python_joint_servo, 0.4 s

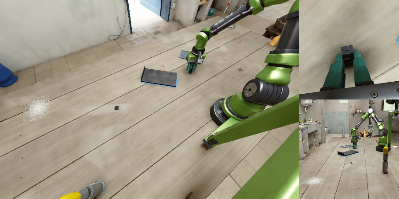R joints 47 35 42 119 -47 48 35, 345 -69 15, -3 2 -100, 49 87 0, 20. Camera 37 463 531, 43 -28 -85, -55 -84 0
arm.servo_j([0.827, 0.611, 0.741, 2.085, -0.826, 0.832, 0.607])
arm.gripper.move(0.020)

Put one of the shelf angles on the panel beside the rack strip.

arm.servo_j([0.860, 0.572, 0.848, 2.052, -0.827, 0.952, 0.417])
arm.gripper.move(0.012)
